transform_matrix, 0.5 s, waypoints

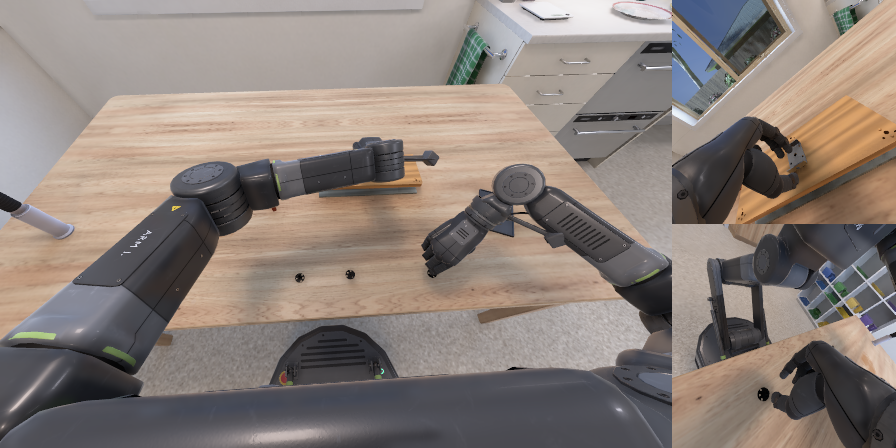R 289 -257 60, -1 1 -100, -54 84 1, 12, tips 15 28 124, 15 66 126, 7 43 74, -10 40 66, -21 39 60. L 579 -134 91, 25 0 -97, -97 0 -25, 29, tips 15 -21 125, 23 -64 126, 6 -65 125, -10 -41 66, -21 -39 59. Base. Head -3 53. Camera 110 -7 552, 53 -3 -85, -6 -100 0
right matrix: -0.838 -0.545 -0.006 0.289 -0.545 0.838 0.011 -0.257 -0.001 0.012 -1.000 0.060; gripper: 0.012; thumb: 0.015 0.028 0.124; index: 0.015 0.066 0.126; middle: 0.007 0.043 0.074; ring: -0.010 0.040 0.066; little: -0.021 0.039 0.060
left matrix: 0.002 -0.969 0.249 0.579 -1.000 -0.002 0.000 -0.134 0.000 -0.249 -0.969 0.091; gripper: 0.029; thumb: 0.015 -0.021 0.125; index: 0.023 -0.064 0.126; middle: 0.006 -0.065 0.125; ring: -0.010 -0.041 0.066; little: -0.021 -0.039 0.059
base: 0.000 0.000 0.000
head: -0.059 0.922

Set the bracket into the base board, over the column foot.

right middle: 0.007 0.044 0.074; ring: -0.010 0.041 0.066
left matrix: 0.002 -0.969 0.249 0.579 -1.000 -0.002 0.001 -0.134 -0.001 -0.249 -0.969 0.111; gripper: 0.021; thumb: 0.015 -0.029 0.125; index: 0.024 -0.064 0.125; ring: -0.010 -0.040 0.066
